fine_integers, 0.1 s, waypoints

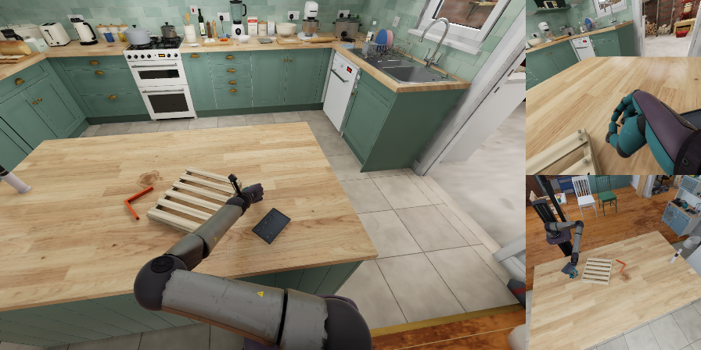R 659 123 45, 73 20 -65, 29 -96 2, 0, tips 18 37 106, 19 53 108, 6 44 70, -10 41 62, -21 40 56. Base. Camera 23 145 766, 70 -9 -71, -13 -99 0
65931,12253,4453,-27334,-4201,-12658,0,1781,3747,10596,1893,5304,10788,645,4372,6969,-966,4120,6168,-2149,3983,5596,0,0,0

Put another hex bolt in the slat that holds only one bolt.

65600,17923,5505,-23771,-4171,-17287,0,1782,3869,10553,1908,5192,10710,633,4372,7027,-972,4135,6155,-2109,4000,5673,-6,-25,-1
